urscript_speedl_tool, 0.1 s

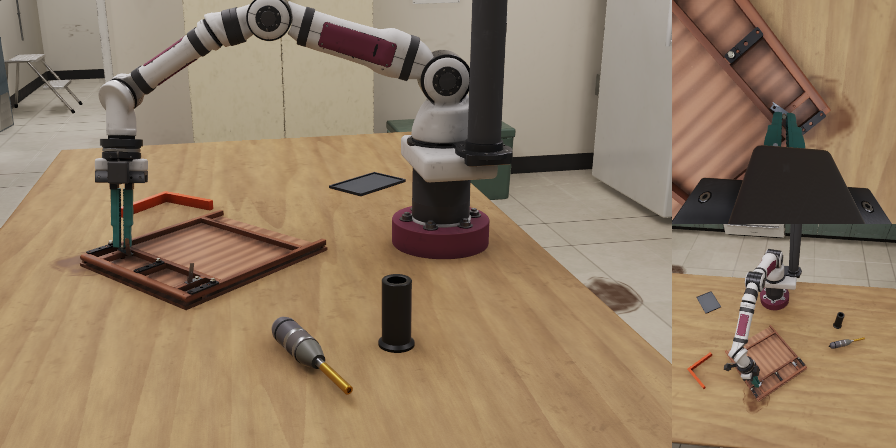R -372 458 1265, -4 97 -23, -100 -6 -8, 5. Camera 1254, -1 33 95, 100 2 0

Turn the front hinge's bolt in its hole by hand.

speedl(in_tool([-0.001, 0.001, -0.016, 0.04, -0.04, 0.82]), a=5)
rq_move(233)
